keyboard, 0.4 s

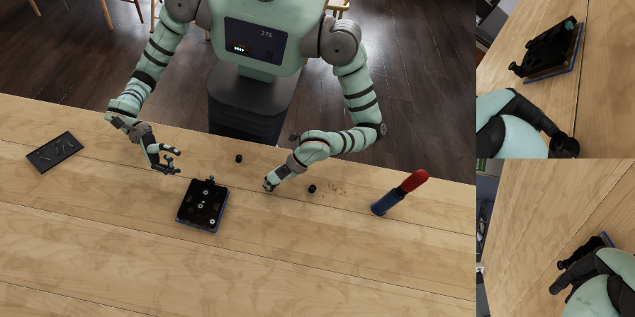R -116 610 378, 93 -21 -32, -2 80 -60, 21, tips 13 16 104, 13 63 106, 5 36 62. L 161 762 393, 0 100 1, 86 0 51, 3, tips 13 -29 104, 13 -53 105, 5 -37 53. Base. Camera 1554, 6 84 54, 100 -7 0

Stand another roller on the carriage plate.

L> a58 r24 s6 x3
